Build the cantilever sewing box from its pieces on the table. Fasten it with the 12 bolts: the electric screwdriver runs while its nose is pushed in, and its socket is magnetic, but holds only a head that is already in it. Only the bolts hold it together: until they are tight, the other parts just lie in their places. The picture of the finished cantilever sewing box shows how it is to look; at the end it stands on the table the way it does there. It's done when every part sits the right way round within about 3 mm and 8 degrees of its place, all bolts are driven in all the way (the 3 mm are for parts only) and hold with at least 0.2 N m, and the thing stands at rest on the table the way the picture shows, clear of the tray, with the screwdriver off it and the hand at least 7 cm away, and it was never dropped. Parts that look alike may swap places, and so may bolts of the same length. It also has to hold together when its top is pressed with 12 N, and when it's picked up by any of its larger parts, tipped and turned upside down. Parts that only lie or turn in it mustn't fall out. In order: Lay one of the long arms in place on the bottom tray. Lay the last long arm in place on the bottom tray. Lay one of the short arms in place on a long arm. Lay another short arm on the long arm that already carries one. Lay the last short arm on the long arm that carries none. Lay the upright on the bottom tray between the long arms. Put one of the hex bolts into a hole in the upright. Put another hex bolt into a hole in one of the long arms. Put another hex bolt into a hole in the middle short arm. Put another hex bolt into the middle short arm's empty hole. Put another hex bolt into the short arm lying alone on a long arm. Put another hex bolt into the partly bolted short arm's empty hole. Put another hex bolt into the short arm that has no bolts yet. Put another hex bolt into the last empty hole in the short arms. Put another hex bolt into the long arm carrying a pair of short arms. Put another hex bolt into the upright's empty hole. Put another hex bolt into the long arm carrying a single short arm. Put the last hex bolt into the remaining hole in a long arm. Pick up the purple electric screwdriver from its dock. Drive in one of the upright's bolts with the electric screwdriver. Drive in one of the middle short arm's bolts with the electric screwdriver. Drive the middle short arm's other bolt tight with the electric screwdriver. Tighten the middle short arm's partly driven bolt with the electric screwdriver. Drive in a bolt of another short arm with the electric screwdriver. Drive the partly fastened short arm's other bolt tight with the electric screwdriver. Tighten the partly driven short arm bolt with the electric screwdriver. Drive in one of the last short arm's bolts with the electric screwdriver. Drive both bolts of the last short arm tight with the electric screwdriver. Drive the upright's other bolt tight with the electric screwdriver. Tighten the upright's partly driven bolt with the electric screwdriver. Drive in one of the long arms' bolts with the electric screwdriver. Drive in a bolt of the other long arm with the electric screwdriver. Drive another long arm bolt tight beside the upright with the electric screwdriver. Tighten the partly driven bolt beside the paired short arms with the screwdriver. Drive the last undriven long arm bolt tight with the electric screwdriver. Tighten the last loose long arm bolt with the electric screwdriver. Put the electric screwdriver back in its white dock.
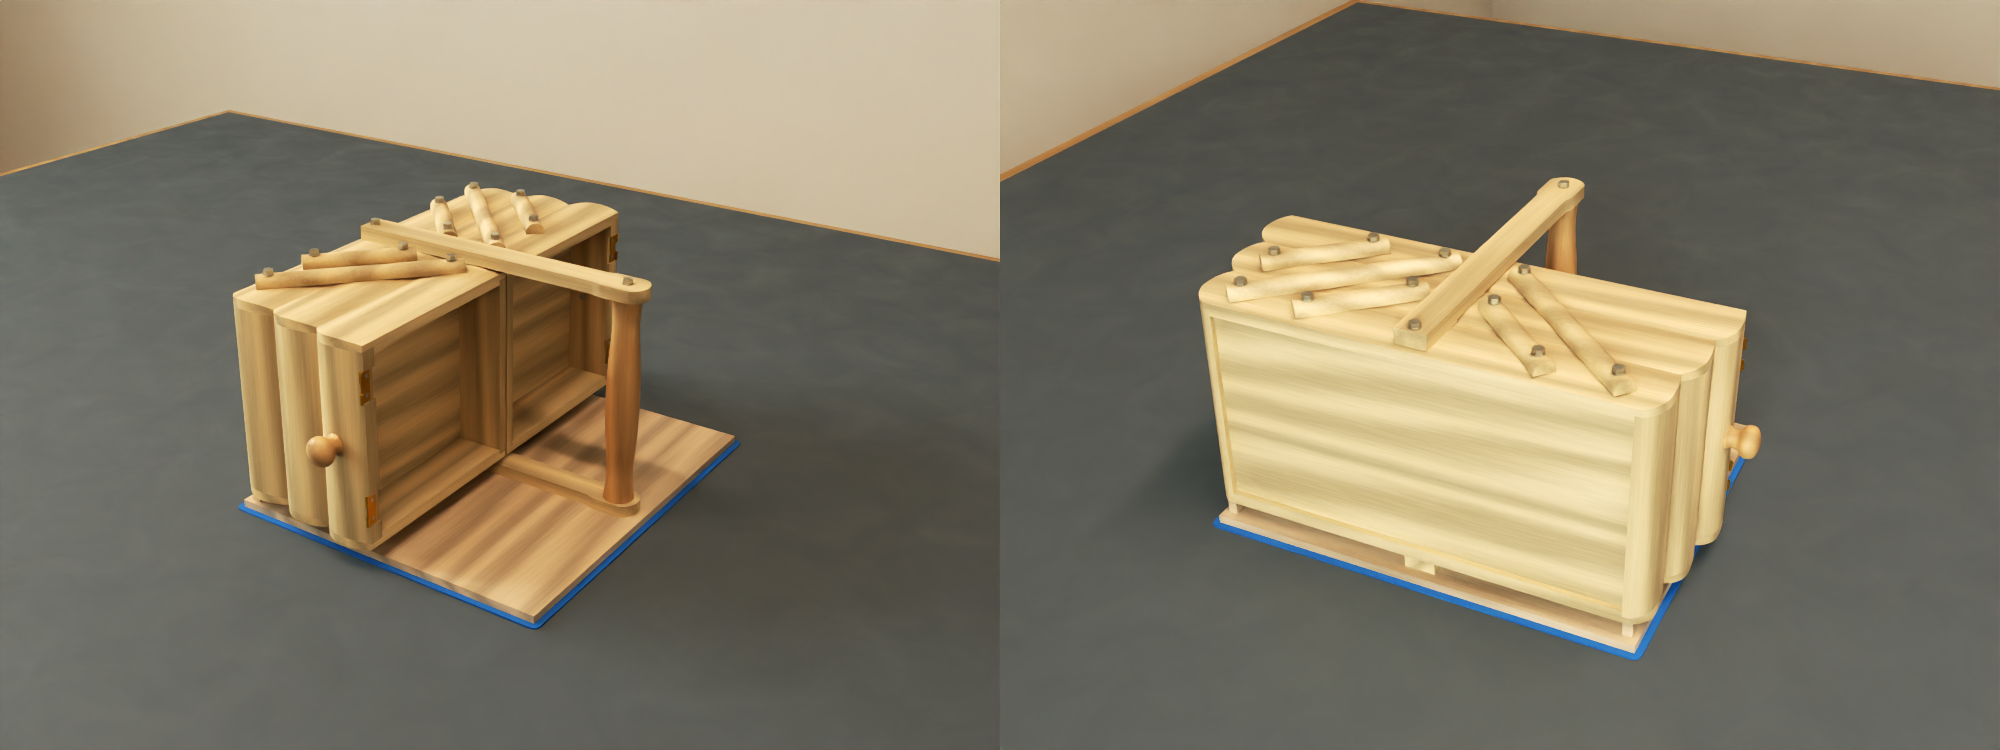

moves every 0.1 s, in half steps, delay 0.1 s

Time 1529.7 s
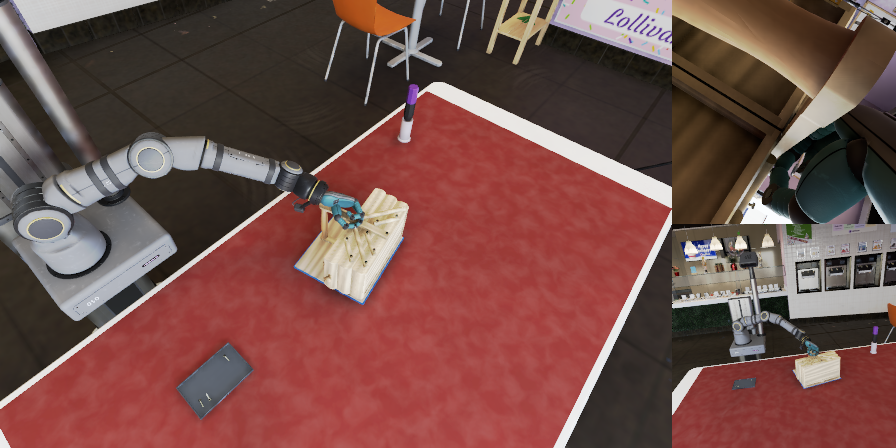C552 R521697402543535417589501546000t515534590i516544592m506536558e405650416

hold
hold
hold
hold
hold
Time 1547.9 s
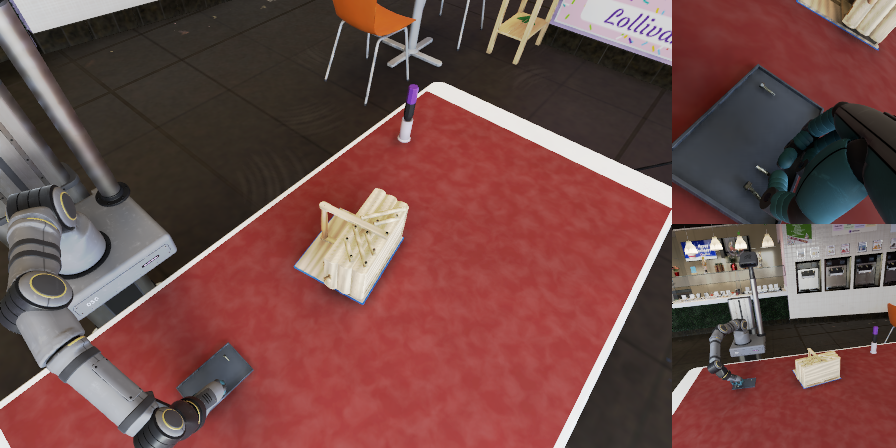C552 R437733309473596510571513569000t515531590i515549592m506536562e376656329

R498514501
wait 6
Ri500499500
R500502500
hold
R498504500
Ri500501500
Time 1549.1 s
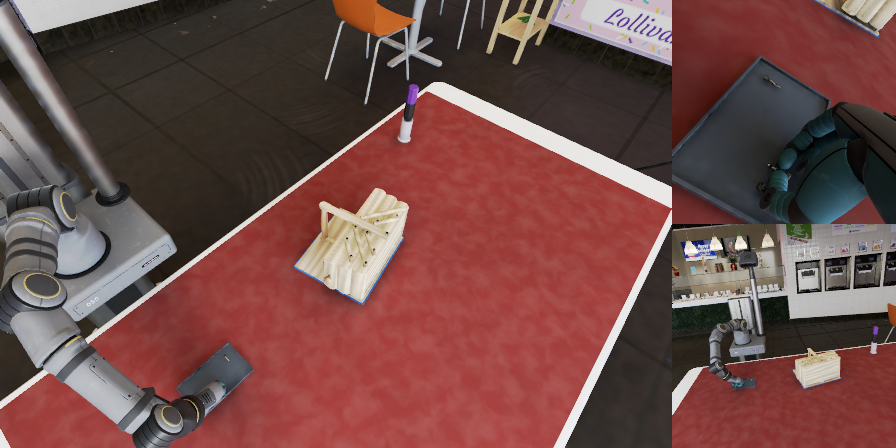C552 R437735310473596511574514566000t515531590i516547591m506536562e375656329

hold
Ri499501501
Rt500502500i500498501
Rt500504500i500496501
Rt500504500
R500504500t500504500i500496500
Rt500500499i500499500
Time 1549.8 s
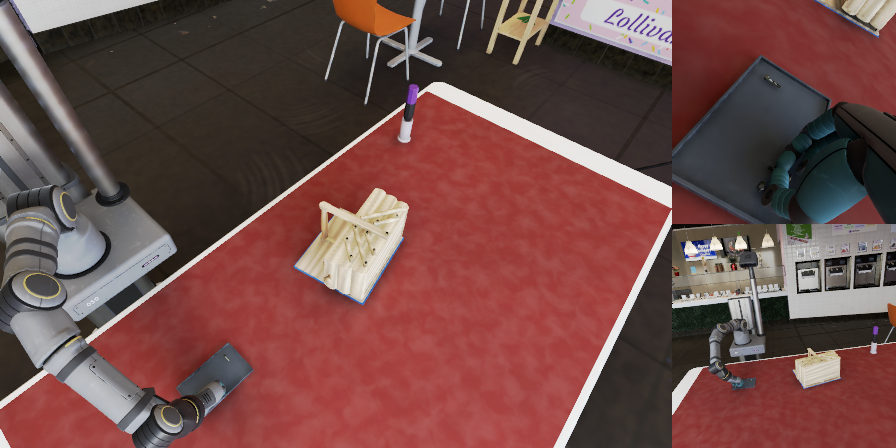C552 R437736310473596511574514566000t515533591i516545591m506536562e375656329

Rt500501499i500499499m500500499
Rm500500498
R499502498
Rm500500498
Rm500500498
R498504500
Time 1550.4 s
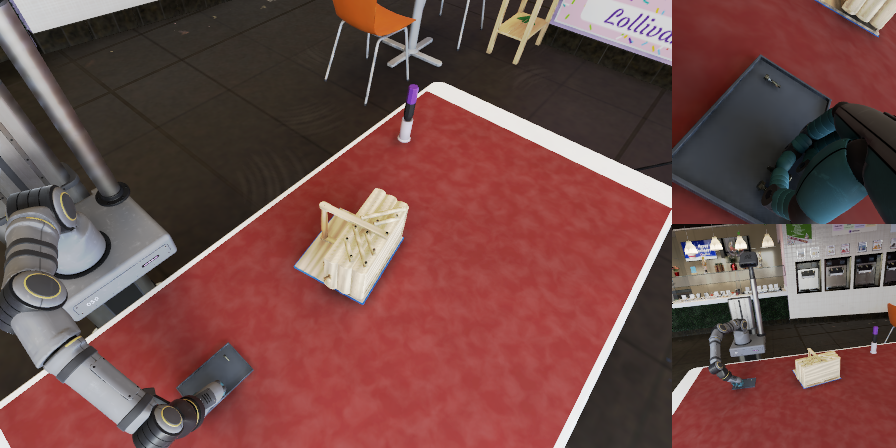C552 R437736310473596511574514566000t515533590i516544591m506536560e375656329

hold
hold
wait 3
Re507494504
hold
R500494500
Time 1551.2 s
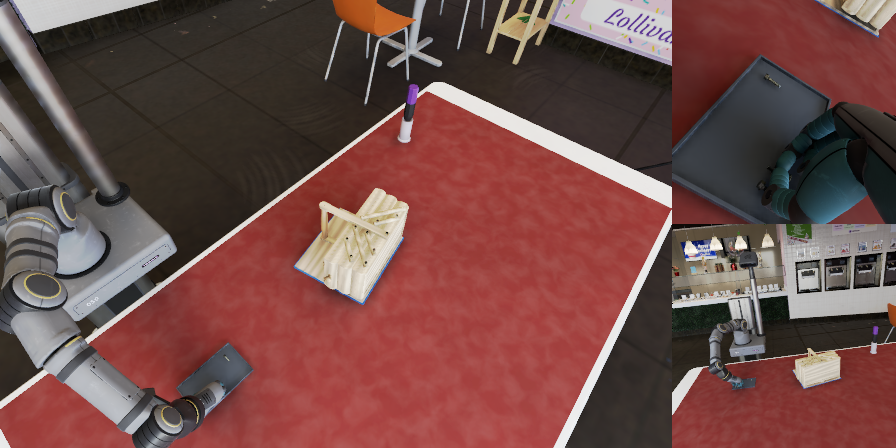C552 R437736310473596511574514566000t515533590i516544591m506536559e375656329

R498482501
R500472502
R500470500
R500478500
hold
